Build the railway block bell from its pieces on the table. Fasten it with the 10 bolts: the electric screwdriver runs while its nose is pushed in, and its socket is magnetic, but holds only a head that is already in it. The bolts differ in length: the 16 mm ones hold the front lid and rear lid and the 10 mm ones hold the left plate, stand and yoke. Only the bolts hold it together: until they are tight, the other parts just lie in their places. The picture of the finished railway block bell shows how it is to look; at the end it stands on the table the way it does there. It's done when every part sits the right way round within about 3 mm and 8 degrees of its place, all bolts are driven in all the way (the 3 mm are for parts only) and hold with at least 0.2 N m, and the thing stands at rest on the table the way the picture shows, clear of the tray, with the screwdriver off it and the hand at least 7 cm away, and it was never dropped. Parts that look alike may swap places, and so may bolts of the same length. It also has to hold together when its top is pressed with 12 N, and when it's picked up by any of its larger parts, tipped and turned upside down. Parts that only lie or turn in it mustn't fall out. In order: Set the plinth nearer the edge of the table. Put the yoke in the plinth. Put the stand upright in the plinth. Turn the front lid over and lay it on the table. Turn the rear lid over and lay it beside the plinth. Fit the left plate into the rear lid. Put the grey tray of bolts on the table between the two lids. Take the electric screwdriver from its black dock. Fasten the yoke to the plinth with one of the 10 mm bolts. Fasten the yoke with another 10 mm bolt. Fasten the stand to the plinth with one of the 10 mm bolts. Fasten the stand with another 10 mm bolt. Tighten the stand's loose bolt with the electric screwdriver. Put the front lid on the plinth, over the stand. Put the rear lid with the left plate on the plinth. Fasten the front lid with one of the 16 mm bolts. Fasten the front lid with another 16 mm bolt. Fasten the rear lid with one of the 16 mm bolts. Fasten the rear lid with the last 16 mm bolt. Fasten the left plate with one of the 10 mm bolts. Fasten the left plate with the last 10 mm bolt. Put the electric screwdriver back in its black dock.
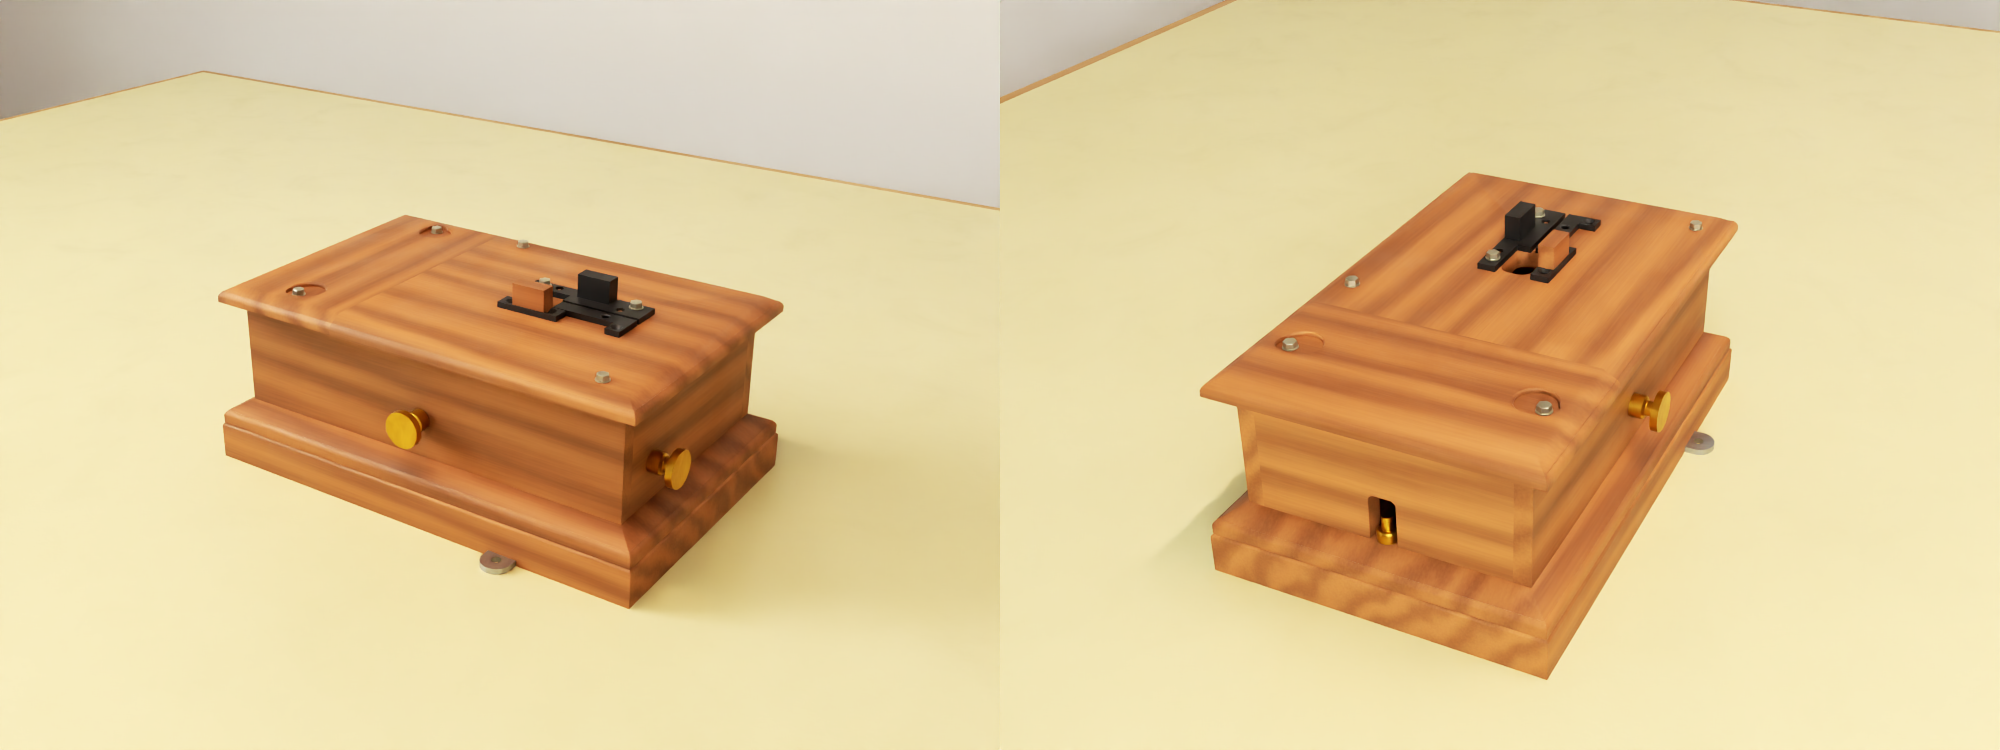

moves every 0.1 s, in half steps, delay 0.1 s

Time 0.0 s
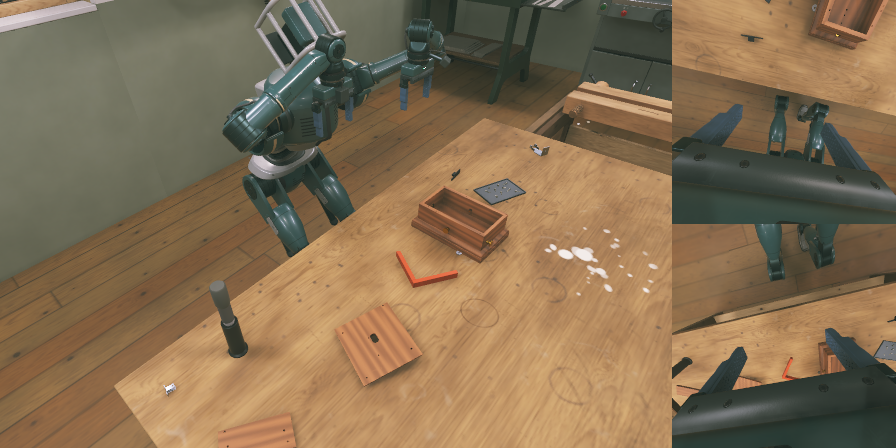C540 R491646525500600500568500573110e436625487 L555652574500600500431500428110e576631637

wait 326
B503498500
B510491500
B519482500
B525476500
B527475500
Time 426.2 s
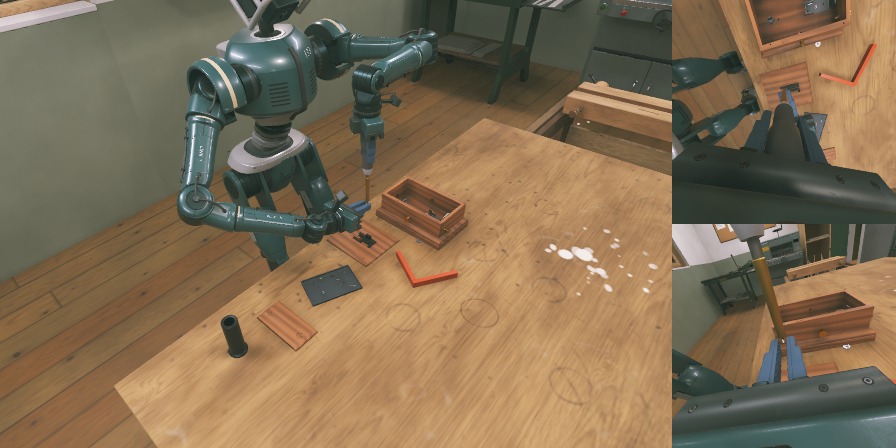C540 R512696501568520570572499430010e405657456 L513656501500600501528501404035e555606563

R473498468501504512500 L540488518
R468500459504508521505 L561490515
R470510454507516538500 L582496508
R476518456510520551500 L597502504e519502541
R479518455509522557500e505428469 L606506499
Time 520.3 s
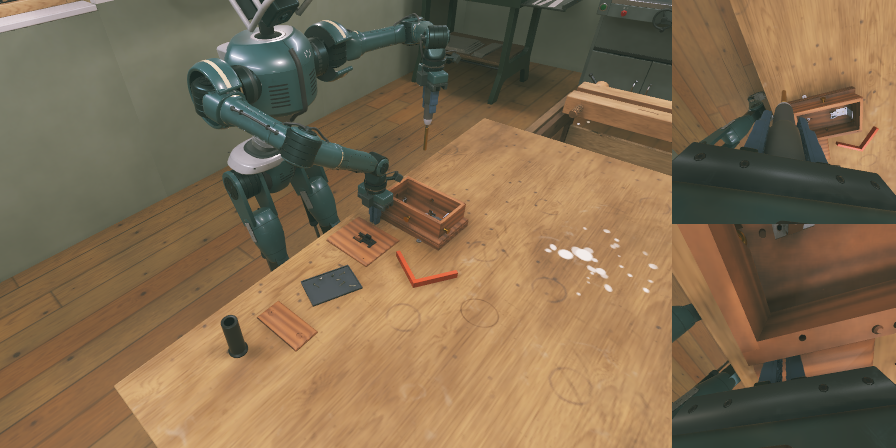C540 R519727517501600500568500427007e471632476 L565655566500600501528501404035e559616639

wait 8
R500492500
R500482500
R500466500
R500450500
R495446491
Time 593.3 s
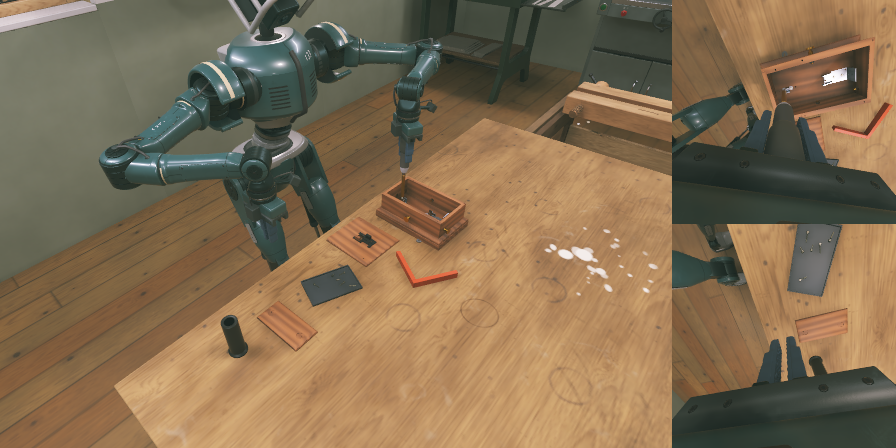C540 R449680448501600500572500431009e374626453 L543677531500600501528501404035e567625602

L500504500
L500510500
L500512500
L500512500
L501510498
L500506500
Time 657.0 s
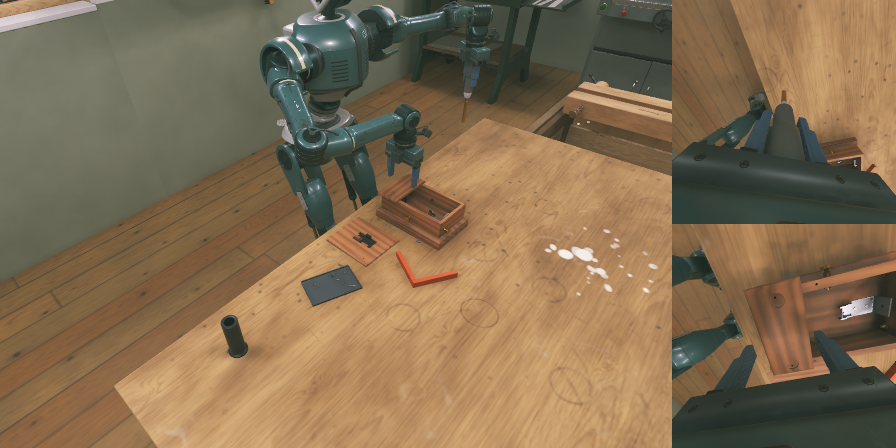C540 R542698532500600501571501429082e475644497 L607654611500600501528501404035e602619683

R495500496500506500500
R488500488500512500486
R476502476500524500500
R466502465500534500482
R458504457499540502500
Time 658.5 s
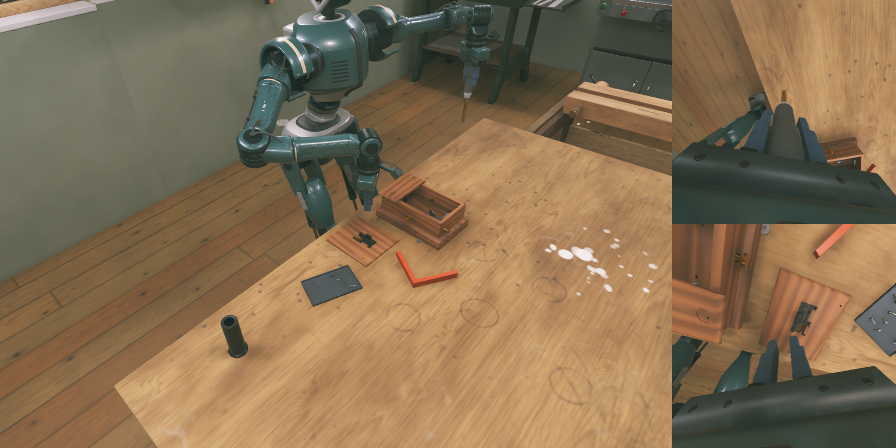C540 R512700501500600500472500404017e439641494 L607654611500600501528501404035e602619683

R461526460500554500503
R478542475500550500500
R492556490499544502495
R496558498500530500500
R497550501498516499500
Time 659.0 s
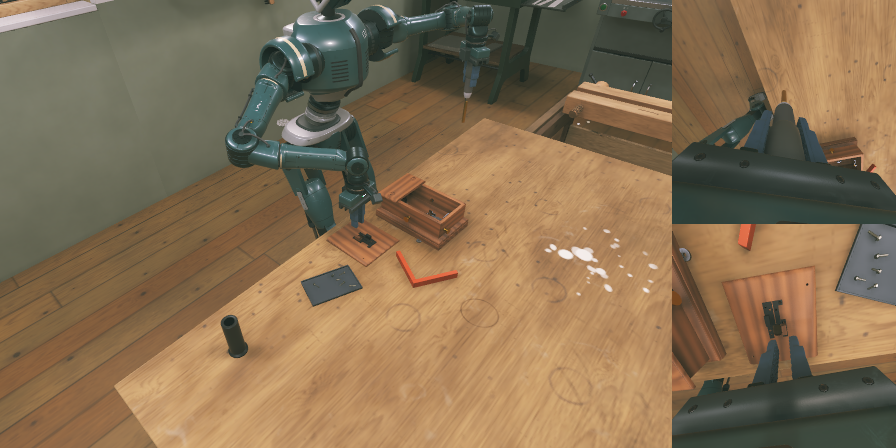C540 R505711494500600500433500426015e431641496 L607654611500600501528501404035e602619683

R499536502
R502524501500502500500
hold
hold
hold
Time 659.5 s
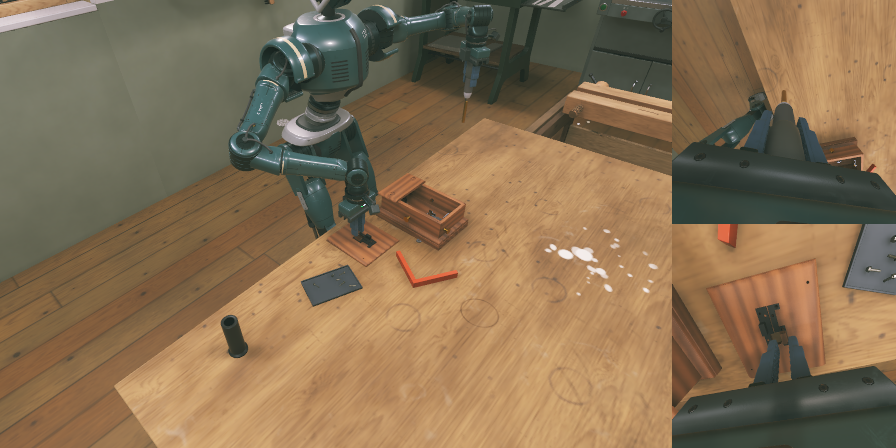C540 R505718494500600500429500429015e432645497 L607654611500600501528501404035e602619683

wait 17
R500502500
R500508500
R499516502
R499524502
R500528500
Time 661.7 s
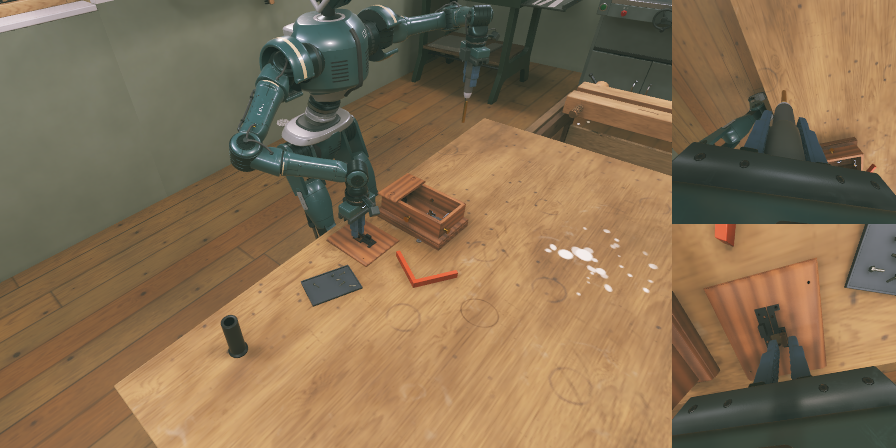C540 R505720494500600500429500429015e432646497 L607654611500600501528501404035e602619683

R500522500
R500514500
hold
hold
R500500500500500500485
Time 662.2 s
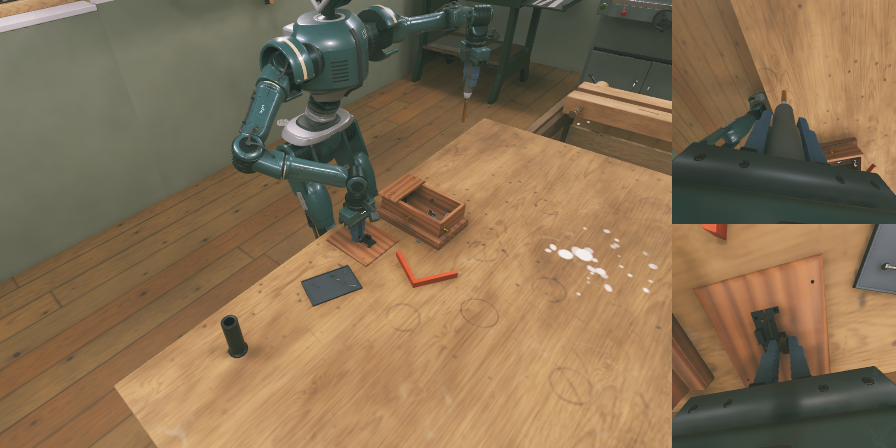C540 R505724494500600500429500429015e433647497 L607654611500600501528501404035e602619683

hold
hold
hold
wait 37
R498498499
R498488499
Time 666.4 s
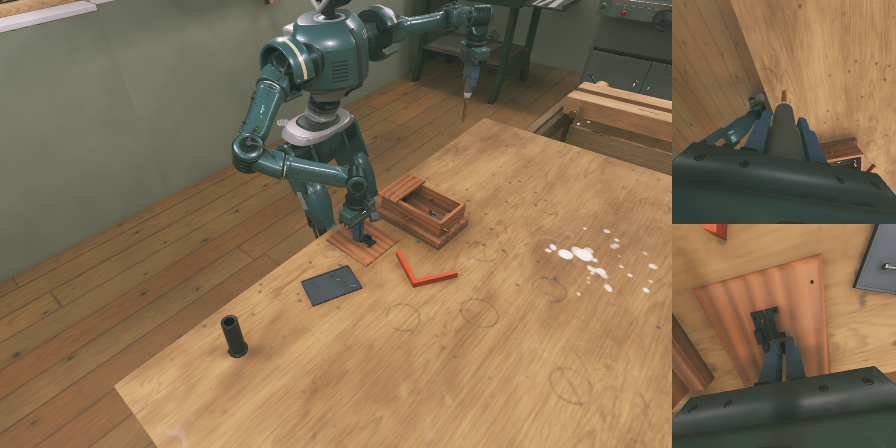C540 R505724494500600500429500429007e433647497 L607654611500600501528501404035e602619683

R500474500
R502454501e494476493
R500438500
R499430502
R499432502
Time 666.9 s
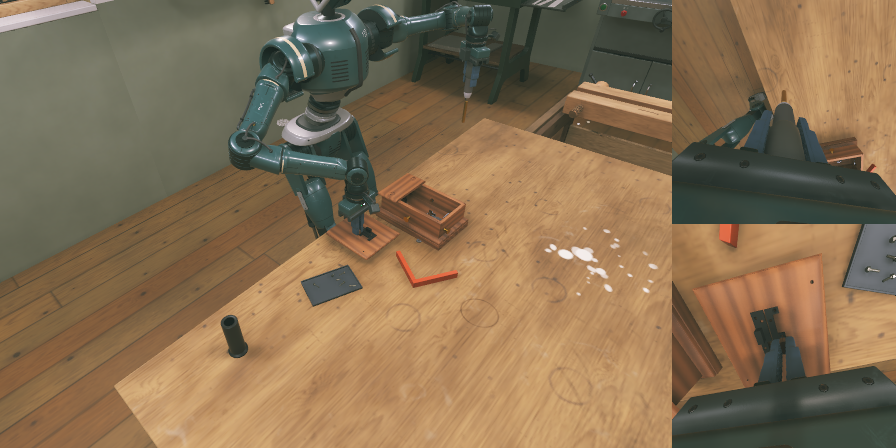C540 R505715494500600500429500429007e432643496 L607654611500600501528501404035e602619683

R504432502
R509434504
R523440508
R539452511
R553466513
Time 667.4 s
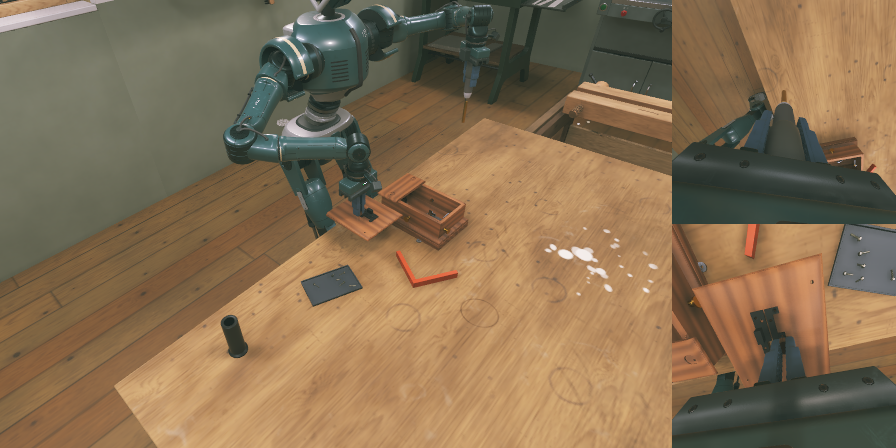C540 R508697495500600500429500429007e434638494 L607654611500600501528501404035e602619683

R564482518
R578490522
R590492525
R598494527
R601496528
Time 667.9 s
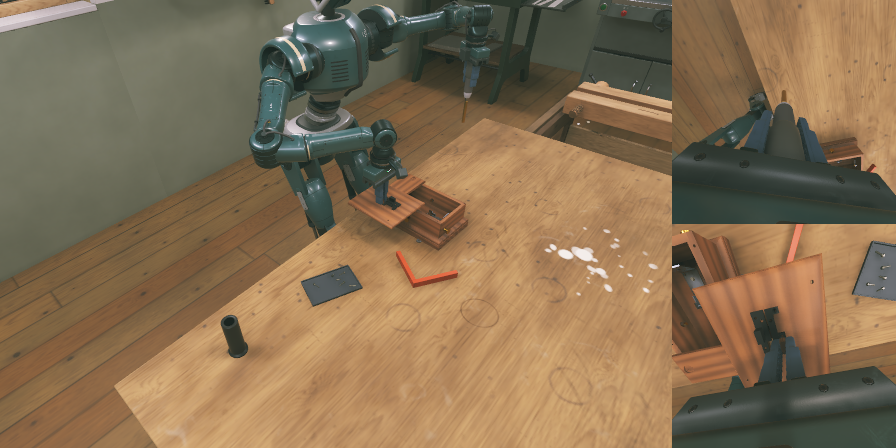C540 R525693500500600500429500429007e450641493 L607654611500600501528501404035e602619683

R601496528
R600494527
R592496524
R579502520
R554516516
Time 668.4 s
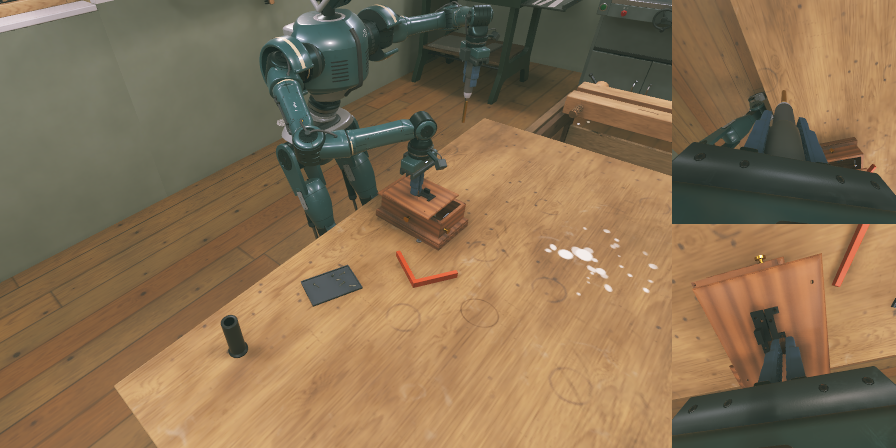C540 R551692507500600500429500429007e477643497 L607654611500600501528501404035e602619683

R533526510
R516526503
R504520500
hold
hold
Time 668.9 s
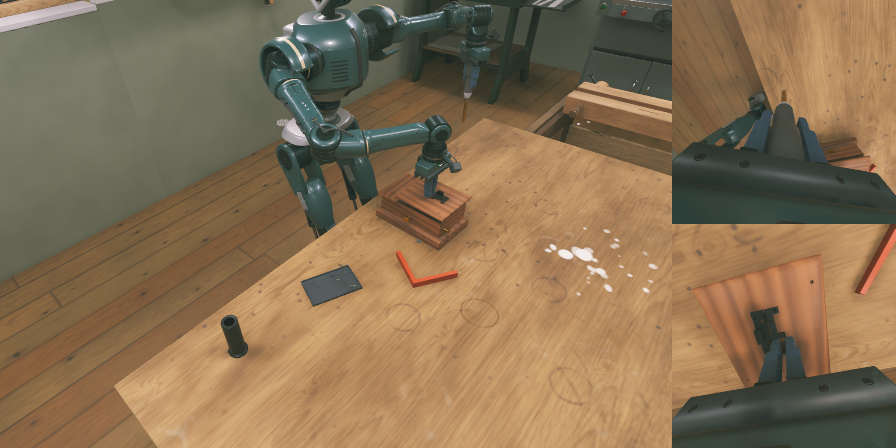C540 R560697510500600500429500429007e485644501 L607654611500600501528501404035e602619683

hold
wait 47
R500502500
R503508499
R503512499
R500514500
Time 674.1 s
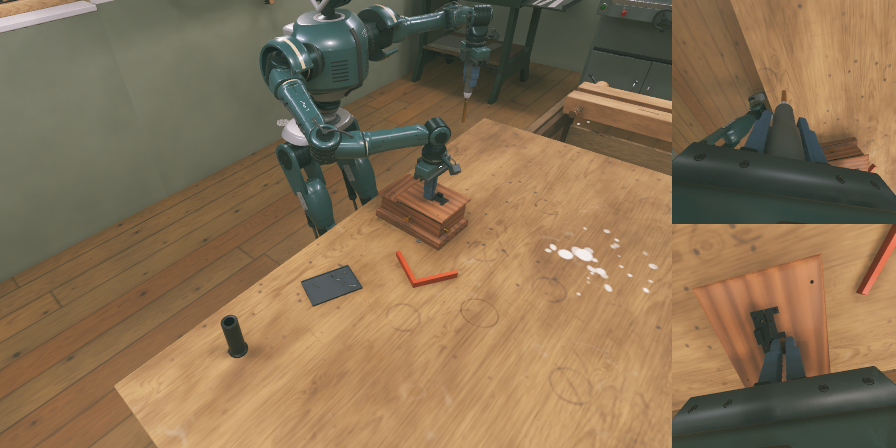C540 R560699510500600500429500429007e485645501 L607654611500600501528501404035e602619683

R500512500
R497510501
R499508502
R499506502
R499504502
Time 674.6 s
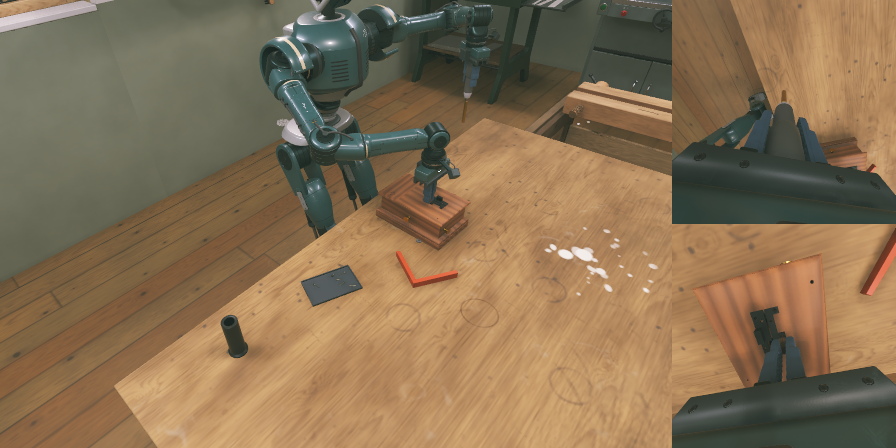C540 R560702510500600500429500429007e485646502 L607654611500600501528501404035e602619683

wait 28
R499504502500500500514
R499504502500500500508
hold
hold
hold
hold
R501496498
R501488498
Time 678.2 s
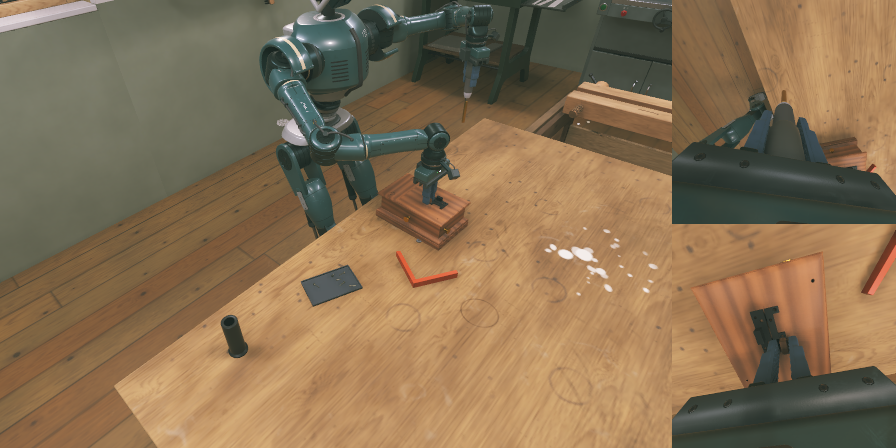C540 R560702510500600500429500429015e485647502 L607654611500600501528501404035e602619683

R500476500
R500468500
R501466498
R501474498
R498484499
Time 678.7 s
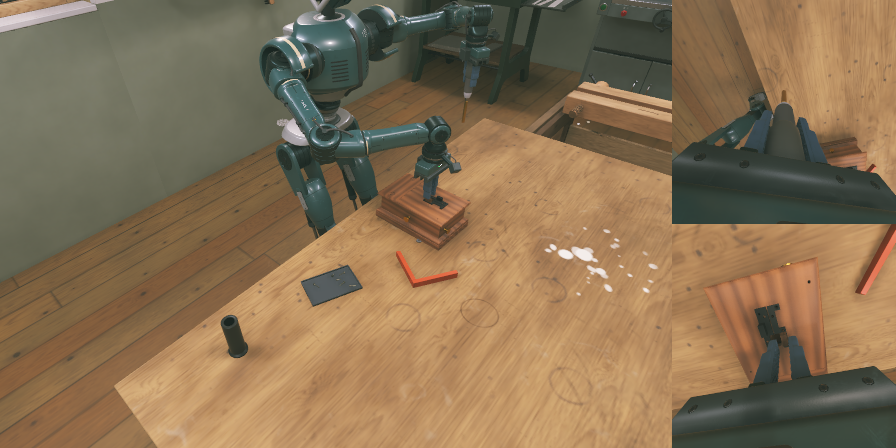C540 R560696510500600500429500429015e485644501 L607654611500600501528501404035e602619683

hold
hold
hold
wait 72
B500499500
B500496500
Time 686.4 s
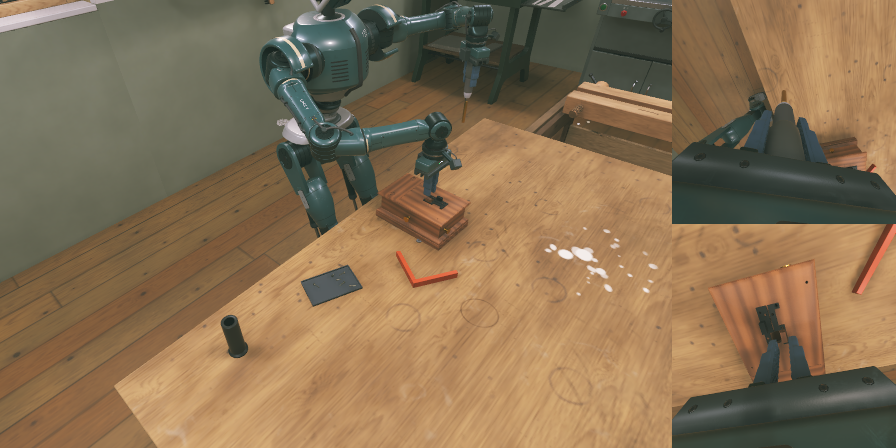C540 R560694509500600500429500429015e485643501 L607654611500600501528501404035e602619683

B500492500
B500486500
B500481500
B501477500
B501474500
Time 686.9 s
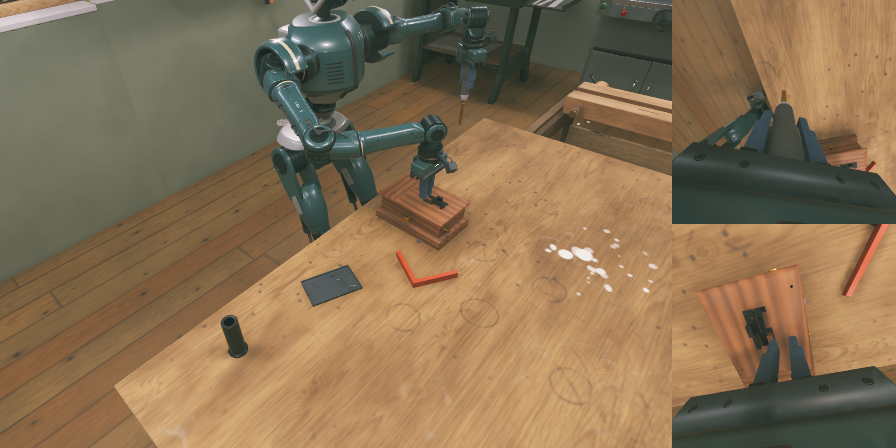C540 R555694505500600500429500429015e481643497 L603654606500600501528501404035e598619680

R500500500 B500470500
B500467500
B501465500
B501464500
B500462500
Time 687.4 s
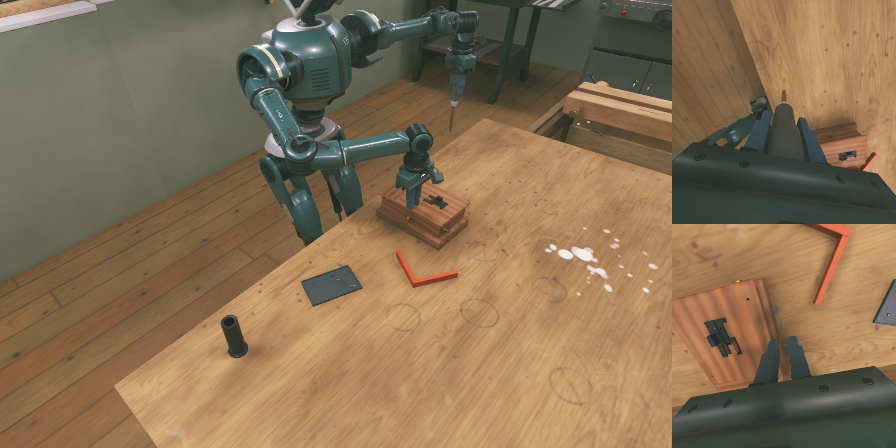C540 R542694491500600500429500429015e468643482 L590654593500600501528501404035e585619665

B500462500
B501462500
B501463500
B501464500
B500466500
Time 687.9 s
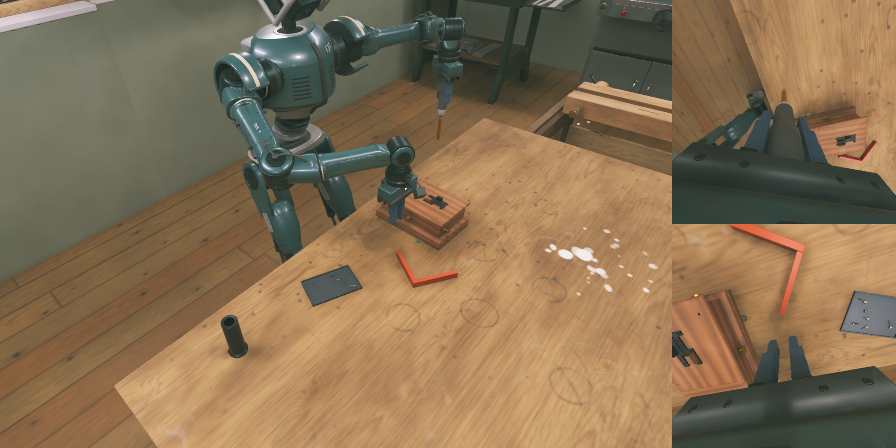C540 R530694478500600500429500429015e457643471 L578654580500600501528501404035e574619653

B500469500
B500472500
B501476500
B501480500
B500484500
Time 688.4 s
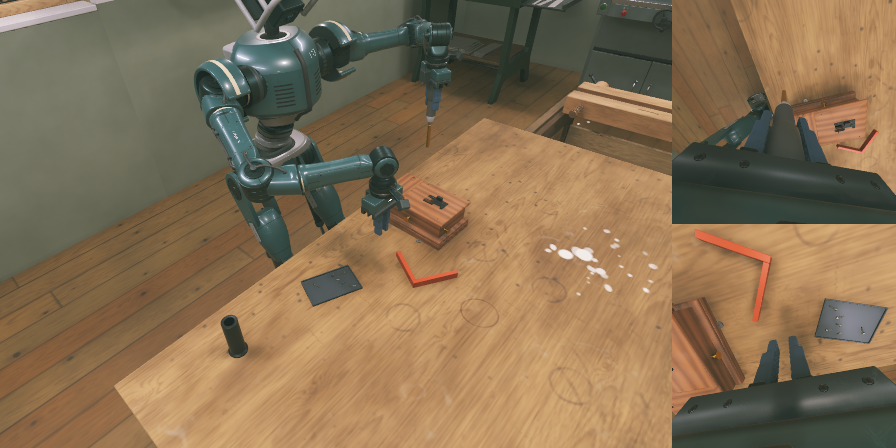C540 R519694467500600500429500429015e446643459 L567654569500600501528501404035e563619642

B500489500
B500494500
hold
hold
hold
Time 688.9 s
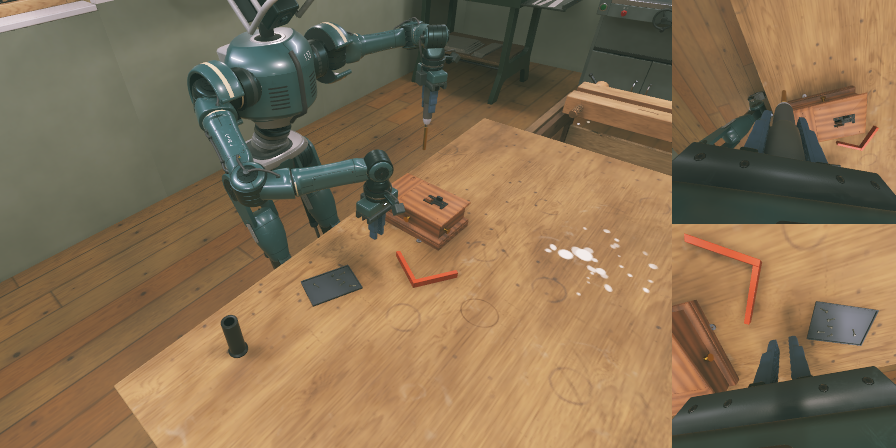C540 R517694464500600500429500429015e442643455 L564654566500600501528501404035e559619638

hold
hold
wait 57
R496502498500496500500
R493504497500490500500
R486510492500478500500
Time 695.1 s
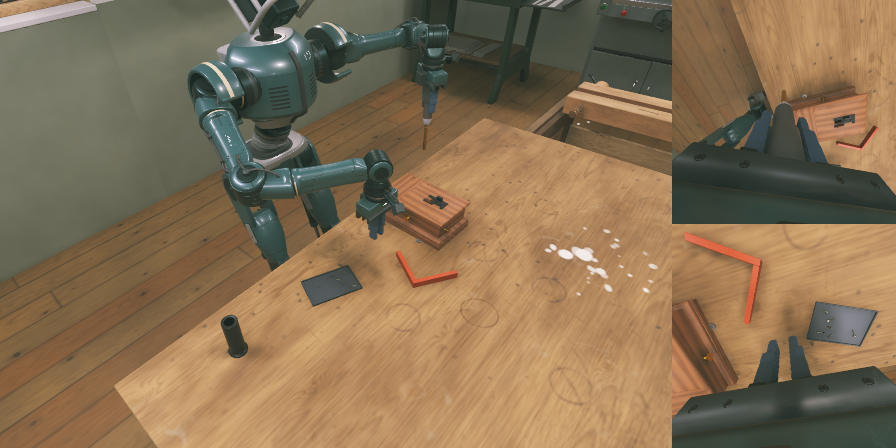C540 R516694464500600500431500428015e442643455 L564654566500600501528501404035e559619638

R479516488500464500500
R472522485500452500500
R466526483500444500500
R465528480500440500500
R465528480500440500500
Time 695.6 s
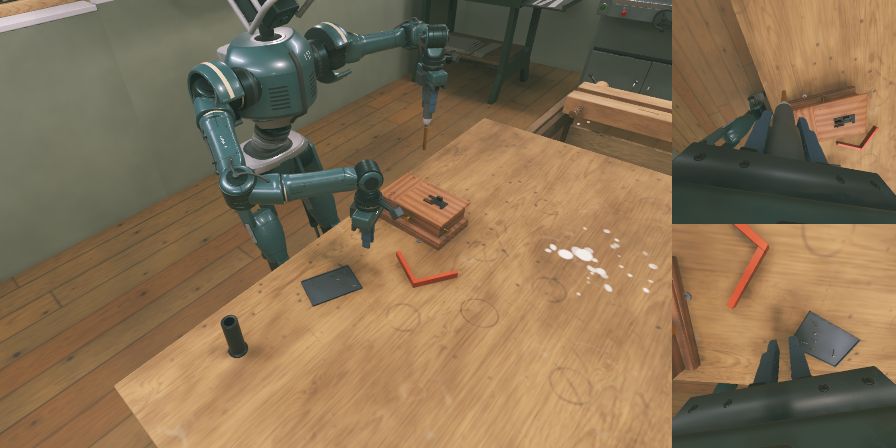C540 R510700460500600500464500407015e436644453 L564654566500600501528501404035e559619638

R465526480501440498500
R465524480500440500500
R465524480500438500500
R467526481500438500500
R465528480500440500500
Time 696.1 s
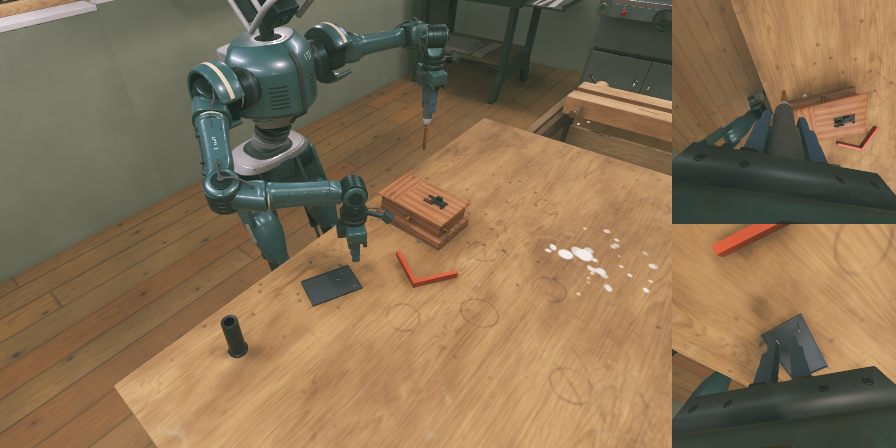C540 R501706455501600500519500402015e427644450 L564654566500600501528501404035e559619638

R465526480500440500500
R467526481500444500500
R472526483500450500500
R479530488500462500500
R486538492500476500500
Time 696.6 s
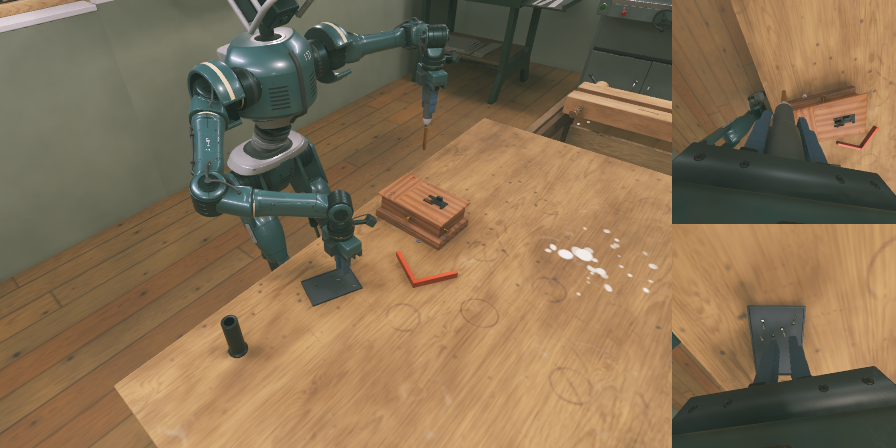C540 R492714450501600500564500423015e419644449 L564654566500600501528501404035e559619638

R491538496500488500500
R496526498
R500512500
hold
R500502500
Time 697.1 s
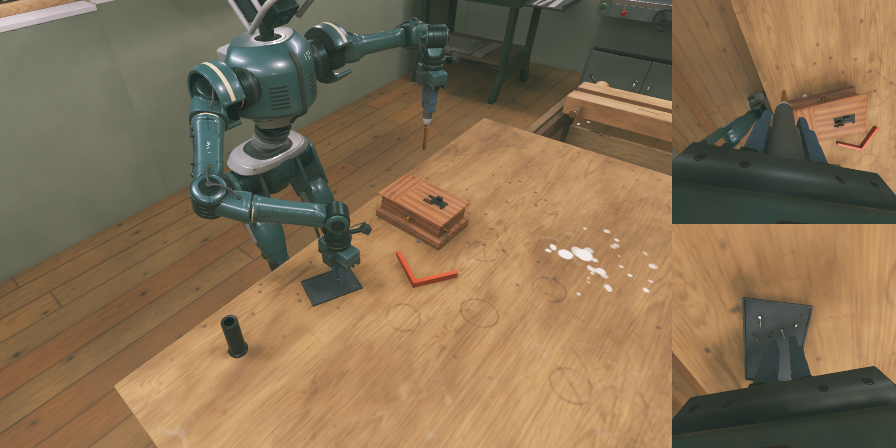C540 R491720449501600500570500428015e418647450 L564654566500600501528501404035e559619638

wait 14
R500500500500500500496
R500506500
R498514499500500500494
R498522499
R498526499
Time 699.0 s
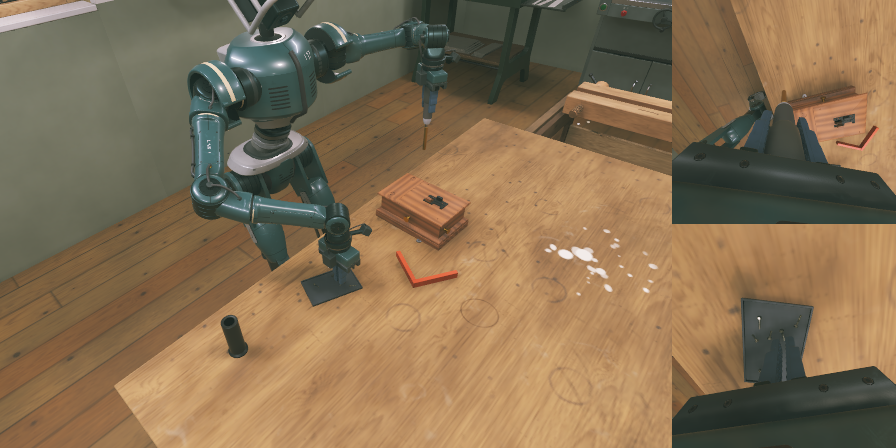C540 R491722449500600500569500428007e419648450 L564654566500600501528501404035e559619638

R498524499
R498516499
R500508500
hold
R500504500500500500493
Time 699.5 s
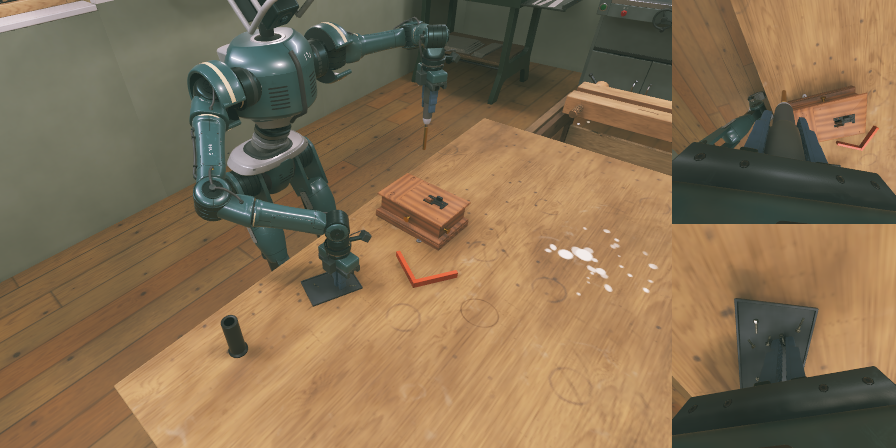C540 R491726449500600500569500428007e419649451 L564654566500600501528501404035e559619638

hold
hold
hold
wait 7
R498500499 L497498497
R498490499 L492498490
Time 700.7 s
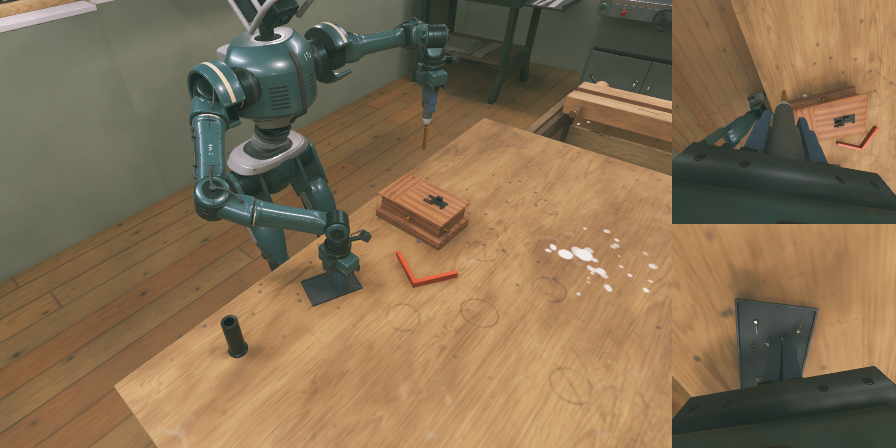C540 R491726449501600500569500428002e419649451 L564654566500600501528501404035e559619638

R499476502501500498500 L482496477
R505458509504498495500 L464494458
R509454519509498489500 L450494440
R518460537520500480500 L439492426
R524470553531500470500 L432492417e524490403
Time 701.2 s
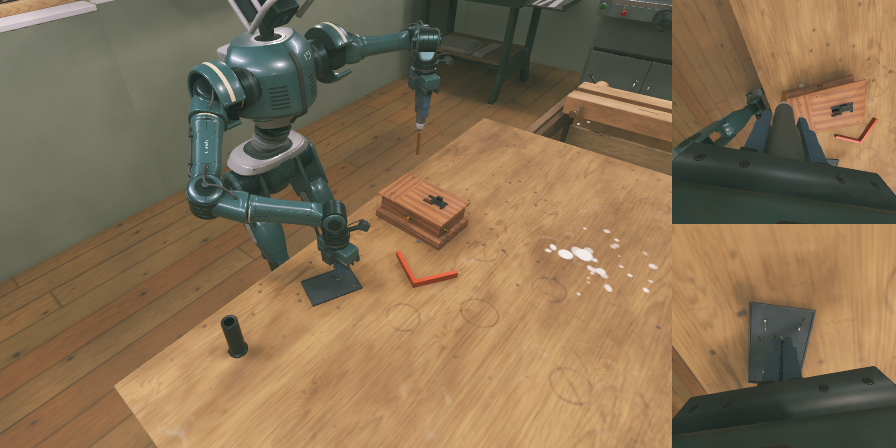C540 R492718452506600505570499429002e416647449 L556653555500600501528501404035e563619629

R532474569539498463500e459514503 L431490414e519476401
R535474577541498457500 L433492415
R535474582544498456500 L435492416e503470401
R538466581545498454500 L434488413e495460399
R534470579545498454500 L433492415
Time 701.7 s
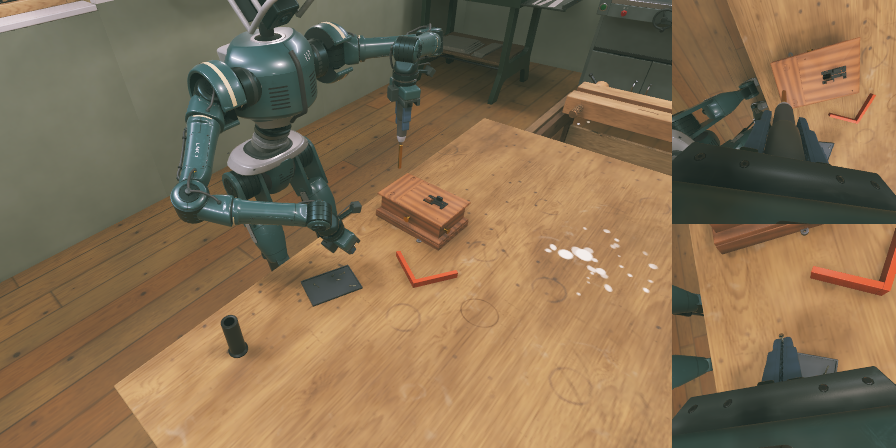C540 R501711471539584539571500430002e406650451 L538651533500600501528501404035e567615602

R533470577544500456500 L432494417
R533466577544500456500 L433492415
R532464576542498455500 L436492418
R529468568538498460500 L442492425
R525472557534500465500 L448494435
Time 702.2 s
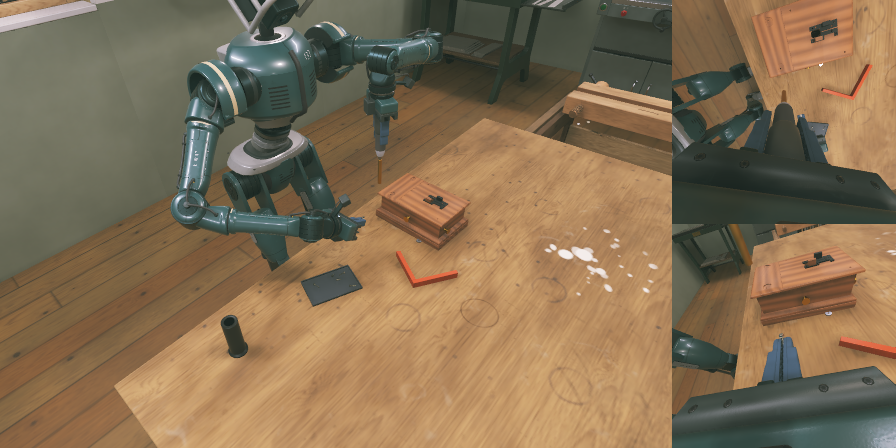C540 R509702491564542565572499430002e401663459 L521650511500600501528501404035e561610575

R519476546528500471500 L460502449
R513480534521500479500 L473508463
R509486524513500486500 L487514481
R505492513509500491500 L496514494
hold
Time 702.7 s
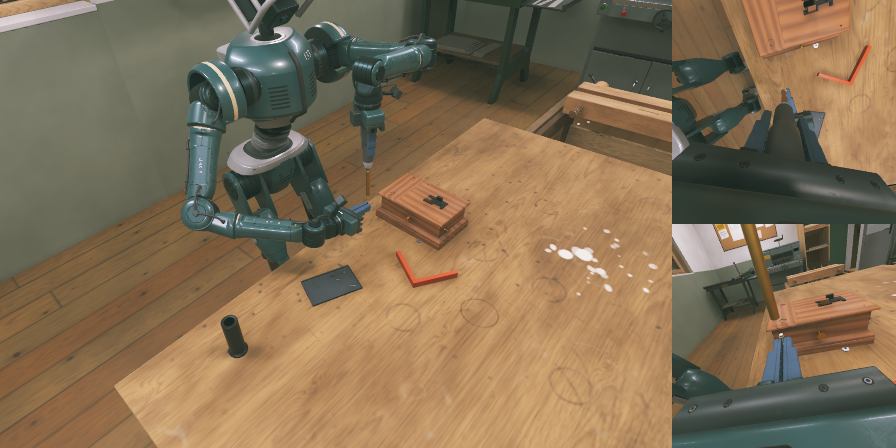C540 R513697501569514571571499430002e401674468 L513652500500600501528501404035e554609562

R499500502
hold
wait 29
L500500500
L500506500
L498514499
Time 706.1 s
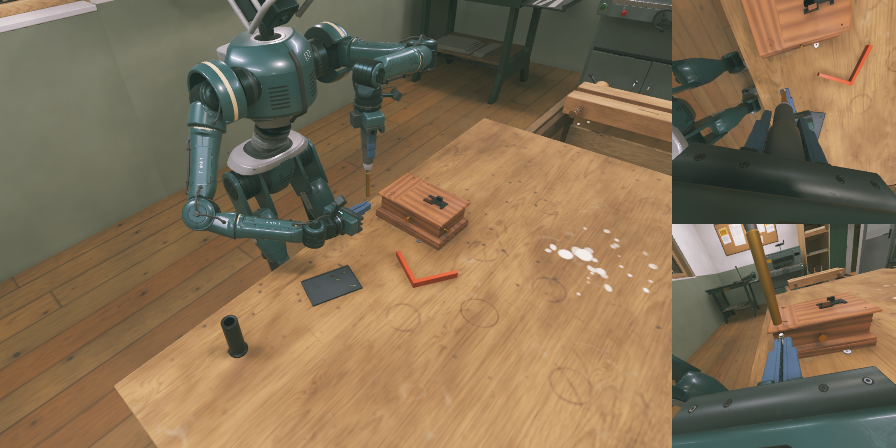C540 R513697501569513571572499430002e402675470 L513653500500600501528501404035e554610562

L500518500
L500516500
L500512500
L500510500
R500498500 L500510500e501498503
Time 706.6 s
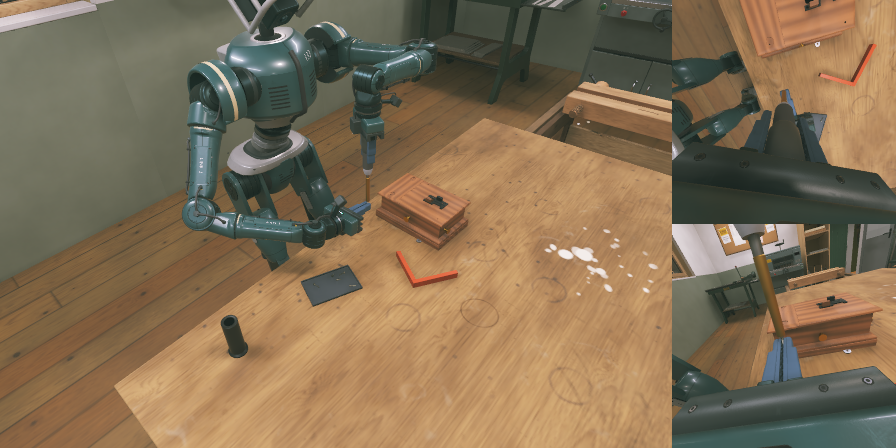C540 R513697501569513571571499430002e401675470 L513657500500600501528501404035e555612562

L500512500
hold
hold
hold
hold
